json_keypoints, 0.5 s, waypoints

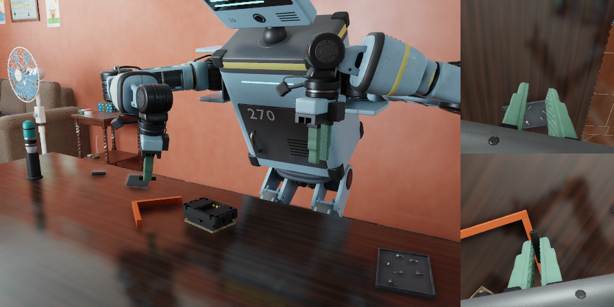R 494 -171 91, -4 -23 -97, -65 -73 20, 9. L 449 281 197, 0 0 -100, -99 16 0, 24. Base. Camera 1237 604 414, -80 -55 -25, -57 82 -1
{"right": {"points": [499.0, -143.8, 207.8, 503.8, -160.2, 88.2, 484.8, -181.5, 93.9]}, "left": {"points": [449.5, 281.1, 316.6, 427.3, 284.5, 196.7, 470.6, 277.3, 196.5]}, "base": [0.0, 0.0, 0.000]}

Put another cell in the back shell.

{"right": {"points": [491.0, 28.0, 201.0, 485.6, -10.5, 87.1, 481.3, -28.4, 95.1]}, "left": {"points": [449.3, 281.2, 316.8, 427.2, 284.4, 196.9, 470.4, 277.2, 196.7]}}
